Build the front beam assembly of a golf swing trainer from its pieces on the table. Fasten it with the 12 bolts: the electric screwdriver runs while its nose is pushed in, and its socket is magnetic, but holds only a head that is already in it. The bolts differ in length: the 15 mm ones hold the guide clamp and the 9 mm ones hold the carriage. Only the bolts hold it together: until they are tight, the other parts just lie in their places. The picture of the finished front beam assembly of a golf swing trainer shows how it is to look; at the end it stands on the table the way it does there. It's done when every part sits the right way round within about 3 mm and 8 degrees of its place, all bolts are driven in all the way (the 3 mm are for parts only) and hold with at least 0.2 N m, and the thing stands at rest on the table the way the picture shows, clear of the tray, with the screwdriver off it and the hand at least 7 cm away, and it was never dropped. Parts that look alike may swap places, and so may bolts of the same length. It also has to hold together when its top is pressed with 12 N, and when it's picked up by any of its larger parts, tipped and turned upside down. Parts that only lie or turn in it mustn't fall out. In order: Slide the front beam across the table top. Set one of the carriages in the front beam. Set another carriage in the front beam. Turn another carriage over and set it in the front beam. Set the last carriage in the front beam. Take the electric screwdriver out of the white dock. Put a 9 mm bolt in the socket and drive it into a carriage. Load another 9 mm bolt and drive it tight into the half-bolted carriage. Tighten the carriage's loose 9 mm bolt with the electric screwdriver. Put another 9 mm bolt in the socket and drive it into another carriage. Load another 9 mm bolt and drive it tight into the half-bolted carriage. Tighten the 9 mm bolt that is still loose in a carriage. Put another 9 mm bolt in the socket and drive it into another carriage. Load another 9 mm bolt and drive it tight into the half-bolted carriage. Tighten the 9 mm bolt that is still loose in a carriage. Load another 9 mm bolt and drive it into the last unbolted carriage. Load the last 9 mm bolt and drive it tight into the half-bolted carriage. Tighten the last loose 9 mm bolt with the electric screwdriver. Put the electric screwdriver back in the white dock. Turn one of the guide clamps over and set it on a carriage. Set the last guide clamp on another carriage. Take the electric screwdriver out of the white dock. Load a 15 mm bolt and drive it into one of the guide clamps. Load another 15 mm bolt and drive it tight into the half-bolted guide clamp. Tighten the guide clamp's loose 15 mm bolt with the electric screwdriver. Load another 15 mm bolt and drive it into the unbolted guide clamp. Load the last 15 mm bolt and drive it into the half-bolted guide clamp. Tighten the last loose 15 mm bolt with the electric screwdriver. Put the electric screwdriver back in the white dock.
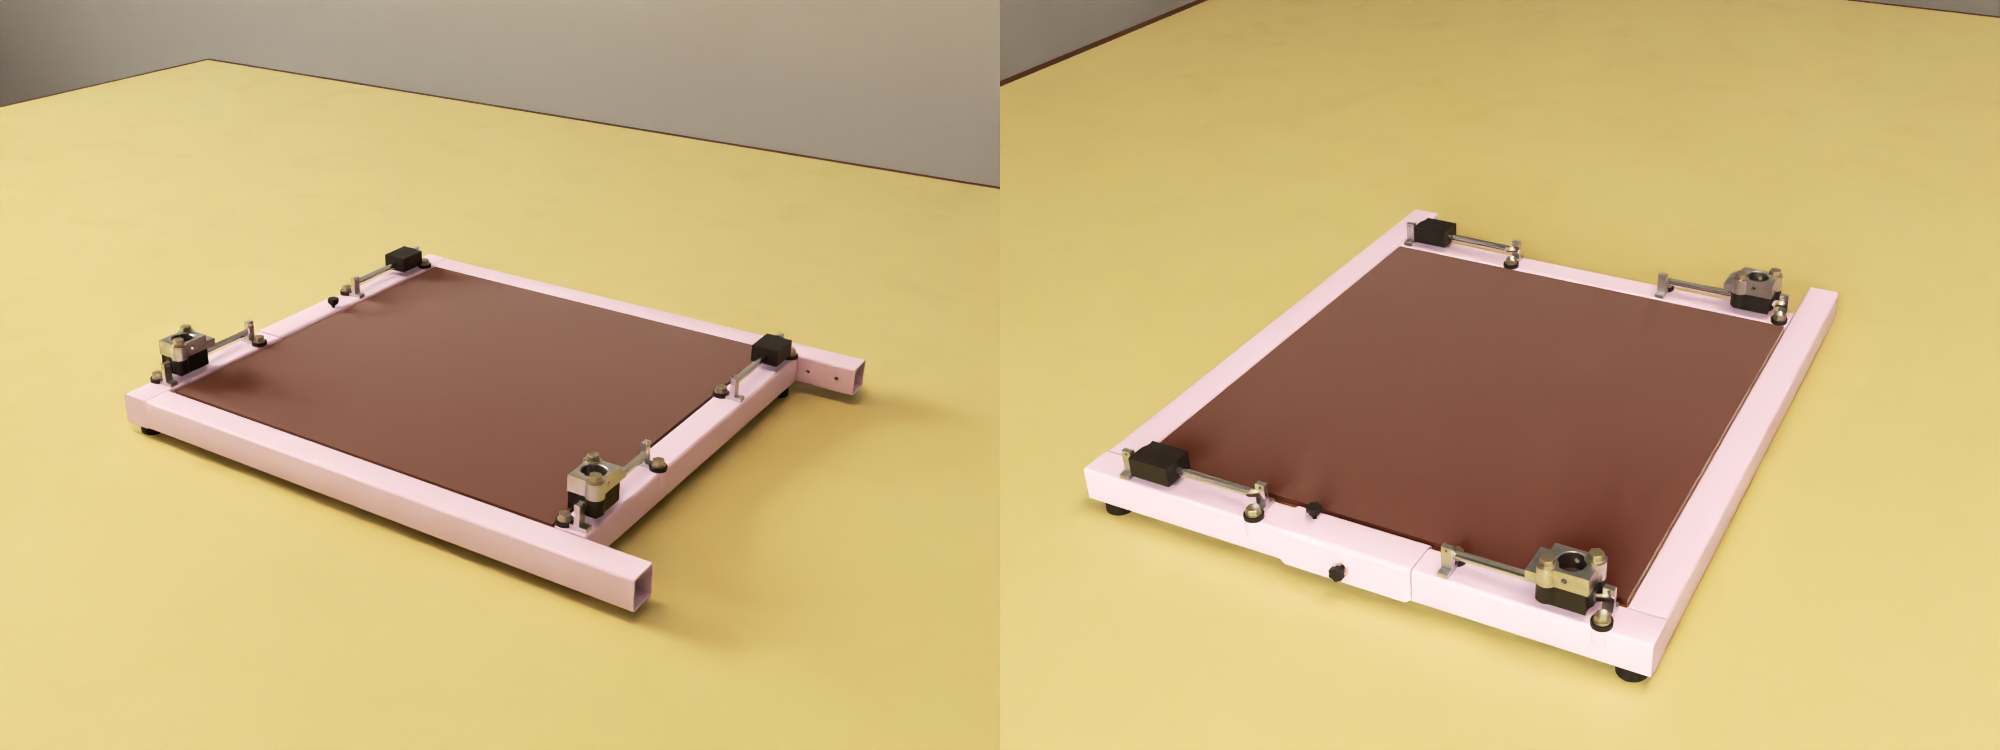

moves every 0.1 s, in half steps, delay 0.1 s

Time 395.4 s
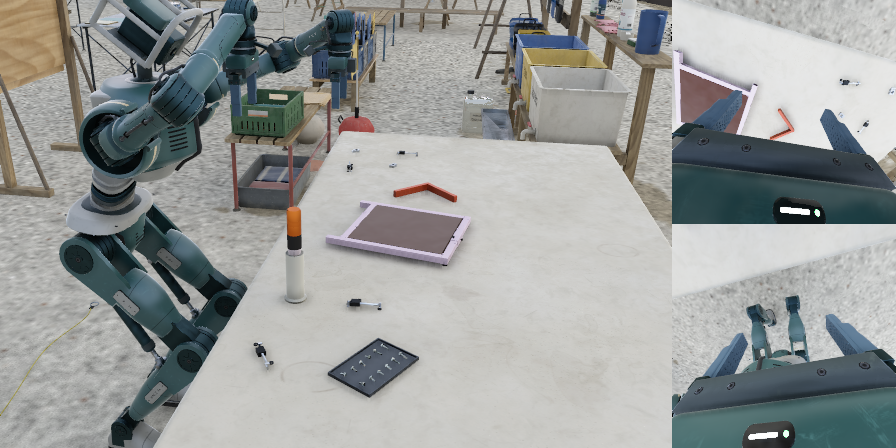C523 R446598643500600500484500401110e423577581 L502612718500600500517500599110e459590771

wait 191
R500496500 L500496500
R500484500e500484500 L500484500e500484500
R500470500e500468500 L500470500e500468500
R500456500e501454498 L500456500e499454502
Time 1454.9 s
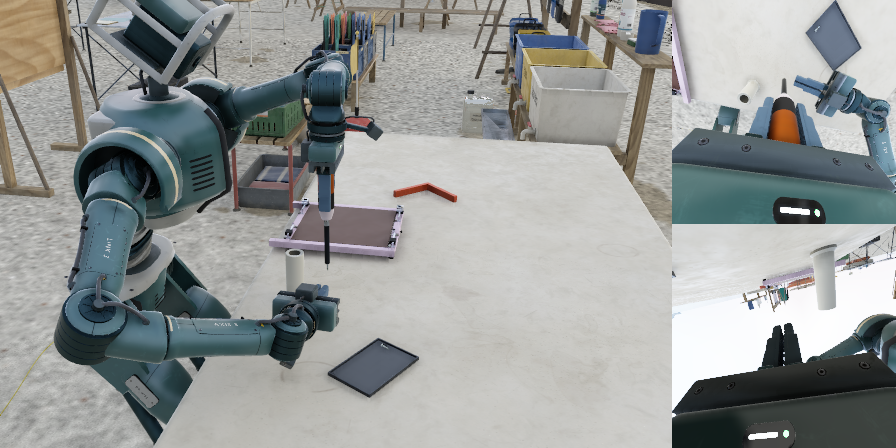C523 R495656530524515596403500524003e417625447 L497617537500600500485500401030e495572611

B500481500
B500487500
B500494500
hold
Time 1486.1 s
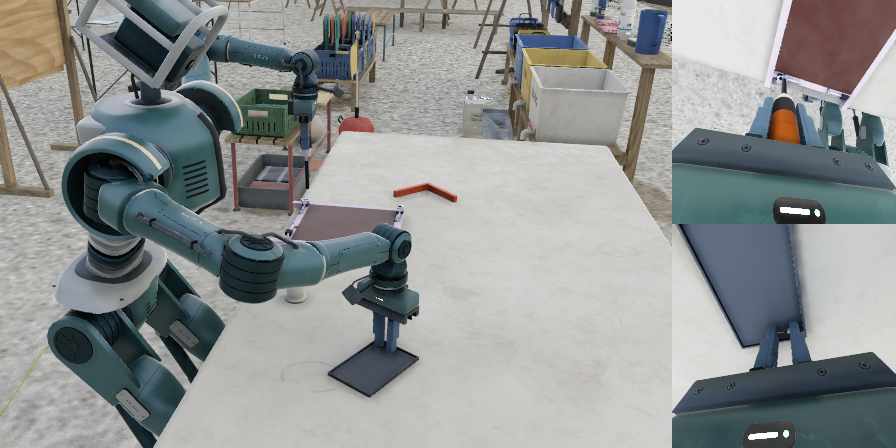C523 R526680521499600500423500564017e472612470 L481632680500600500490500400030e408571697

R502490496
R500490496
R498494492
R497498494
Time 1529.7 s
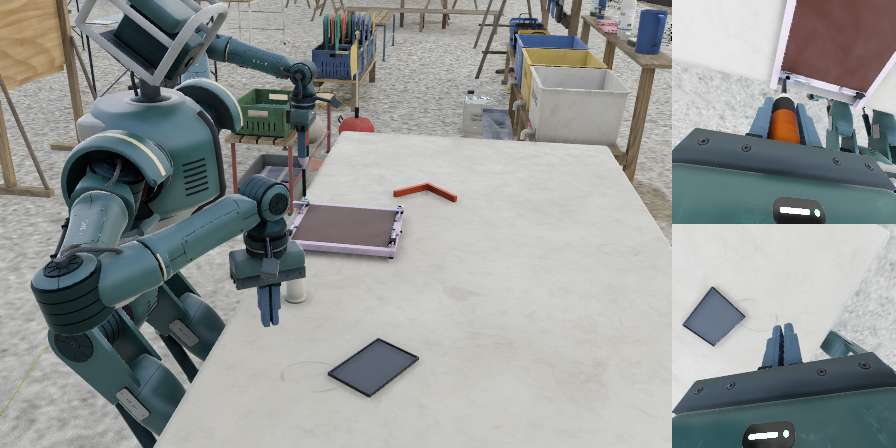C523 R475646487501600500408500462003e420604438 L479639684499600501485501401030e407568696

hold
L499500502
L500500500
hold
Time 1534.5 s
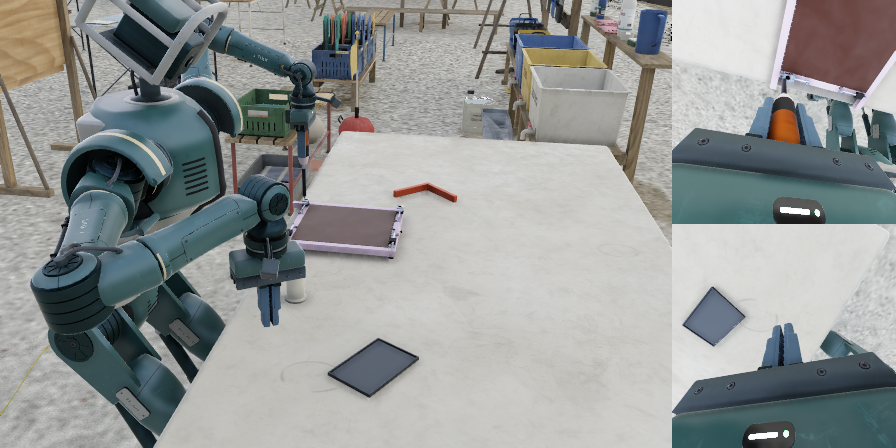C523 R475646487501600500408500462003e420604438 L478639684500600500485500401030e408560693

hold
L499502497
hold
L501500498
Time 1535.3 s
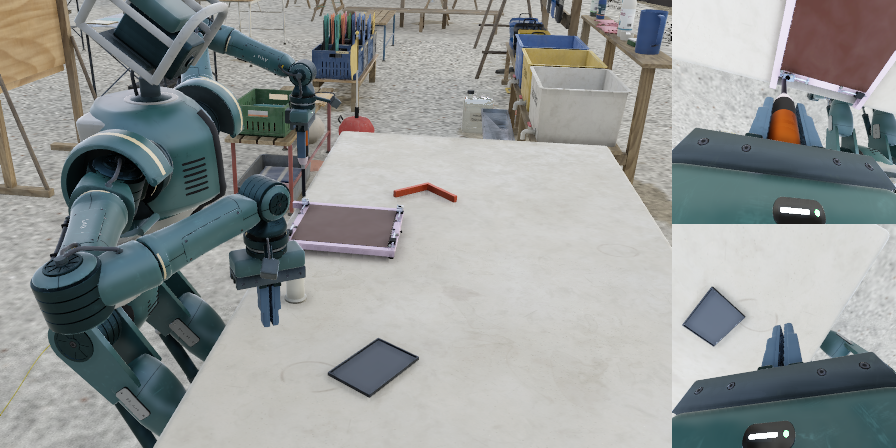C523 R475646487501600500408500462003e420604438 L478639684499600501485501401030e408560693

L504500500
L504500502
hold
L499502502
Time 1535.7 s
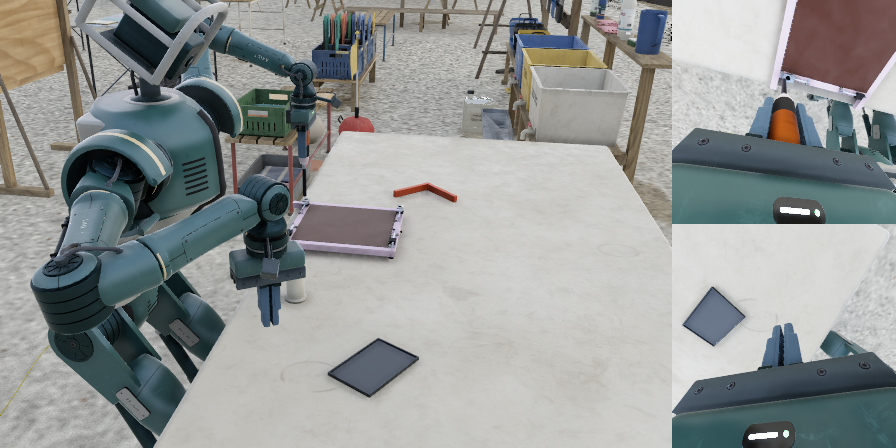C523 R475646487501600500408500462003e420604438 L479639684499600500485500401030e409560693

hold
L498500499
L496500498
hold
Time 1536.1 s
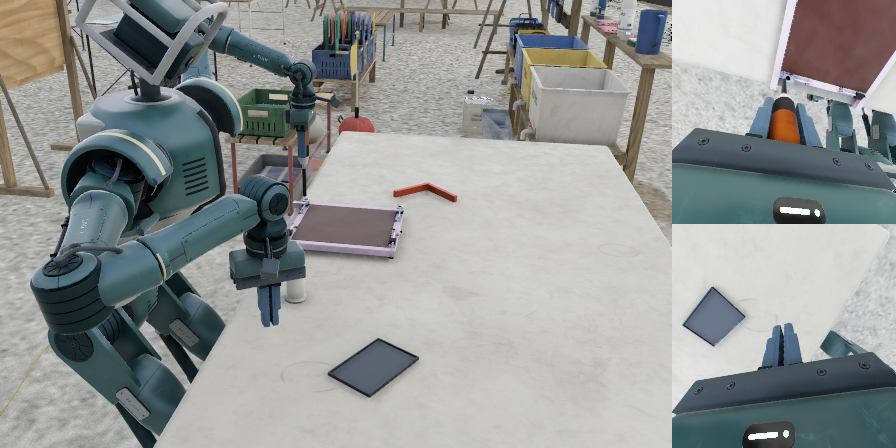C523 R475646487500600500408500462003e420604438 L478639684500600500485500401030e408560693

L496502498
hold
L496500498
L499500497
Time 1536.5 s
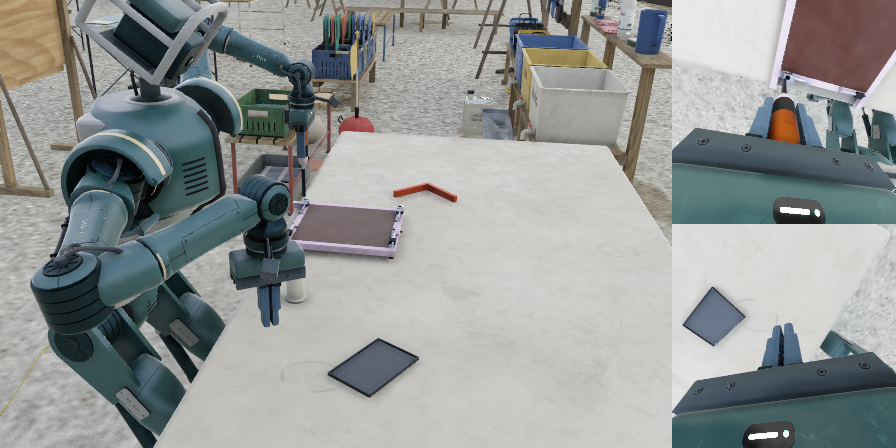C523 R475646487501600500408500462003e420604438 L478639684500600500485500401030e407560692

hold
L501502498
L503502499
L506502501
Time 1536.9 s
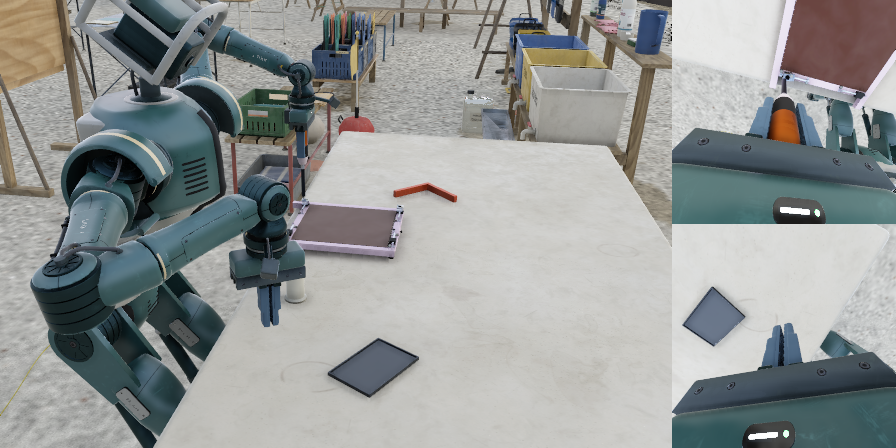C523 R475646487501600500408500462003e420604438 L478639684499600501485501401030e408560692

L507502504
hold
L502500501
hold
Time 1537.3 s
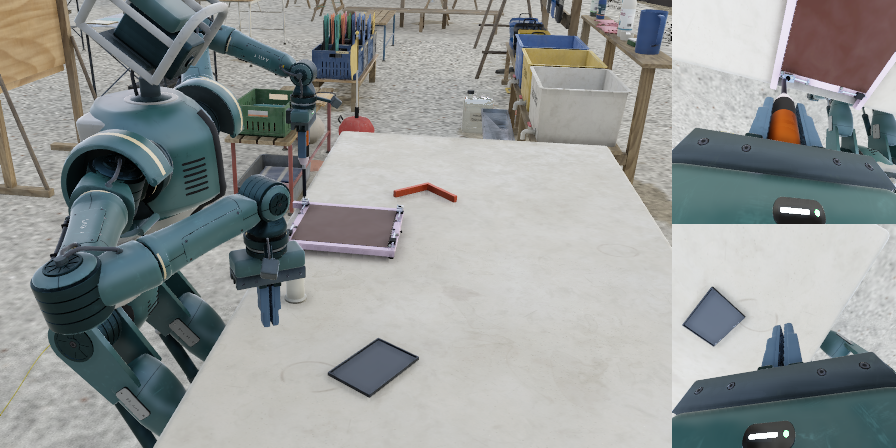C523 R475646487501600500408500462003e420604438 L479640684499600500485500401030e409560693

hold
Le509466480
L501502498
L499508497
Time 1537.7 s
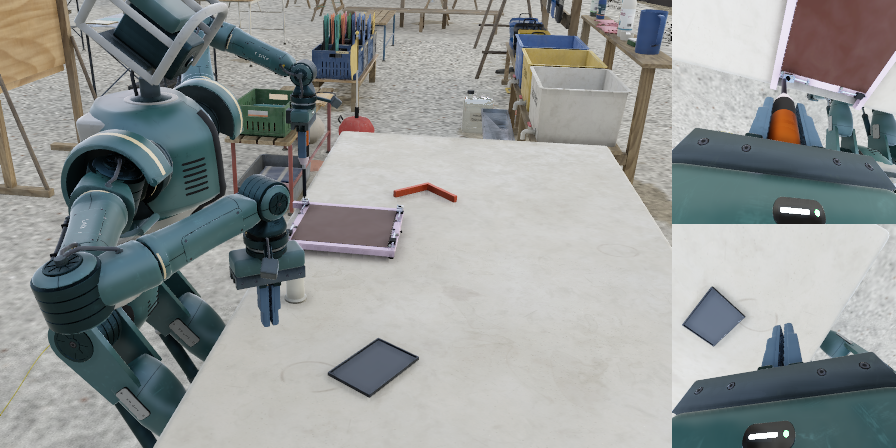C523 R475646487501600500408500462003e420604438 L479640684499600500485500401030e410556690

L498512499
hold
hold
L501508498
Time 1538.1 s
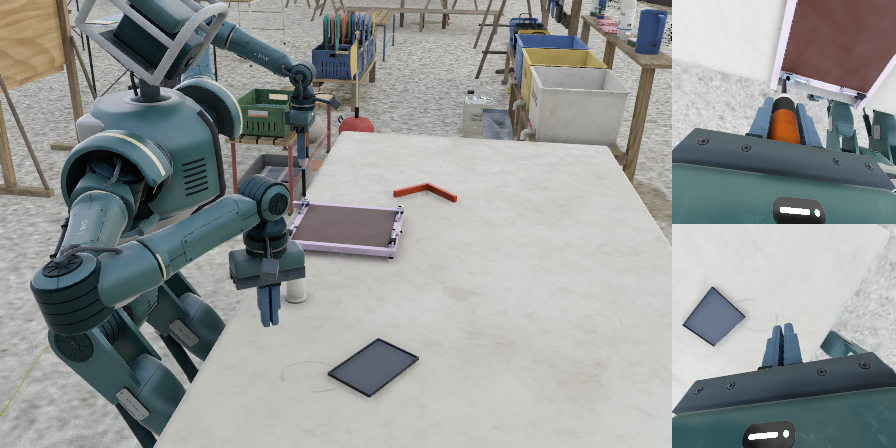C523 R475646487501600500408500462003e420604438 L478640684499600501485501401030e410556690

L500510500
hold
hold
L501510498
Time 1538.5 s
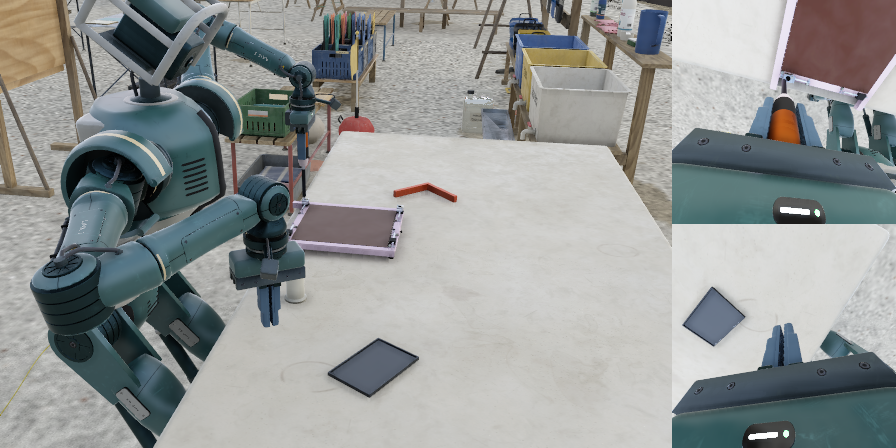C523 R475646487501600500408500462003e420604438 L478641684499600501485501401030e410556690

hold
hold
hold
L500510500
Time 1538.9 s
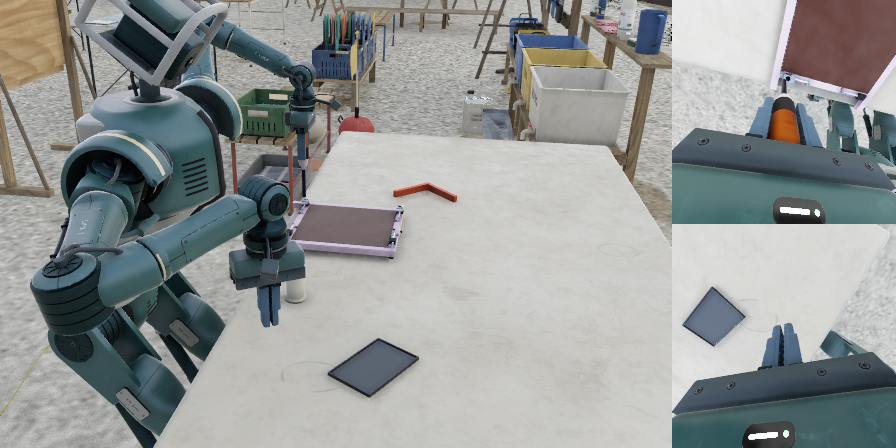C523 R475646487501600500408500462003e420604438 L478641684499600501485501401030e410556690

hold
hold
L501510498
hold
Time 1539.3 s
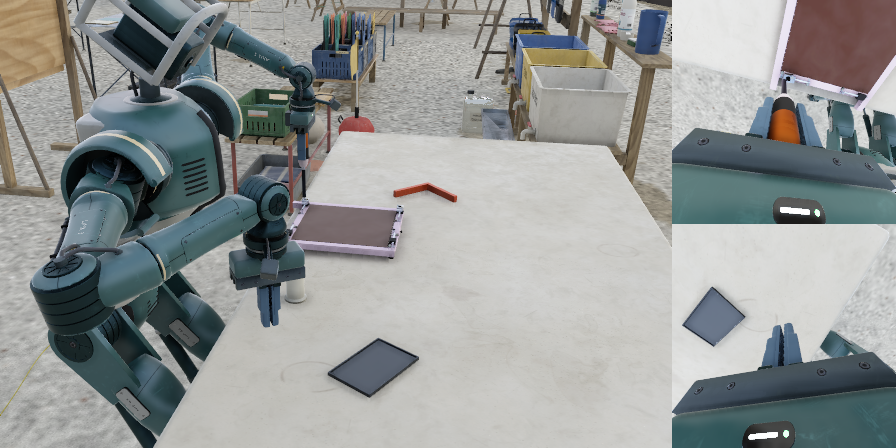C523 R475646487501600500408500462003e420604438 L478641684499600501485501401030e410556690

hold
L500510500
hold
L500512500
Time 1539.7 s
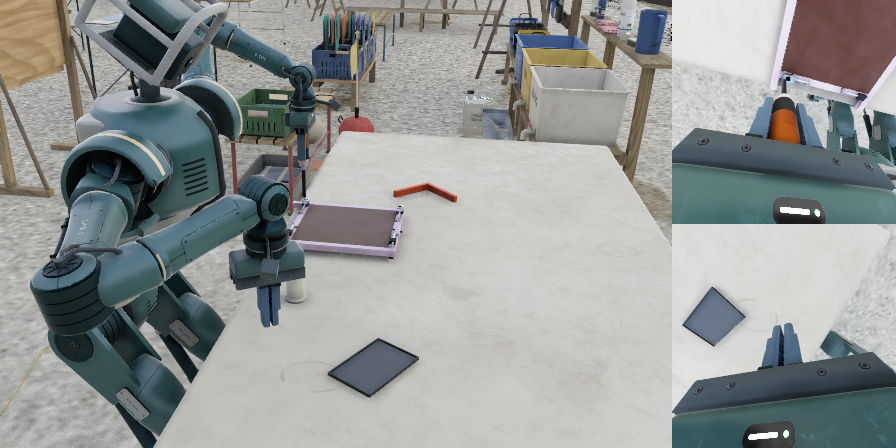C523 R475646487501600500408500462003e420604438 L478641684499600501485501401030e410556690

hold
L501510498
hold
hold
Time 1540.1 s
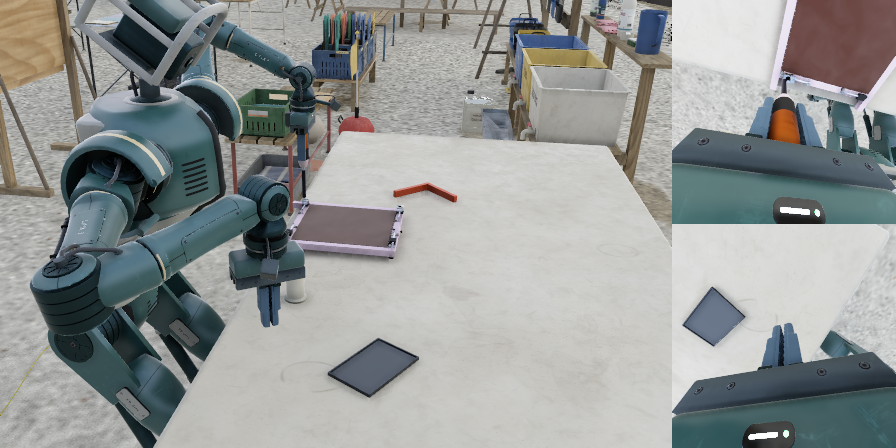C523 R475646487501600500408500462003e420604438 L478642684499600501485501401030e411556691

L500510500
hold
L500510500
hold
